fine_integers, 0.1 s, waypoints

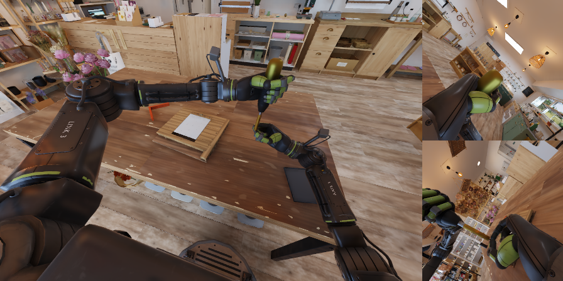R 500 -12 190, -41 89 19, 91 42 1, 0, tips 18 40 105, 19 53 107, 7 45 63, -10 43 56, -22 42 51. L 465 -68 372, -57 -82 7, -82 56 -14, 0, tips 36 -63 102, 20 -35 71, 5 -34 72, -9 -30 67, -21 -28 67. Base. Head 17 47. Camera 100 23 543, 65 20 -73, 29 -96 0
50010,-1188,18950,-7792,-12229,-9513,0,1751,3986,10546,1903,5299,10728,666,4505,6280,-1008,4270,5570,-2168,4166,5107,46451,-6763,37200,6181,-14344,8821,0,3613,-6310,10250,1951,-3473,7141,515,-3367,7166,-900,-2965,6651,-2111,-2829,6652,0,0,0,2937,8160

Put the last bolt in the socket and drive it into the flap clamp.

50013,-1134,18912,-7860,-12185,-9477,62,1754,3700,10544,1911,5585,10723,663,4404,6413,-1010,4253,5583,-2092,4065,5219,46431,-6781,37254,6216,-14424,8795,47,3455,-6584,10129,2076,-4326,5608,465,-4467,5464,-1038,-4331,5498,-2116,-3909,4730,37,-3,1,2782,8170
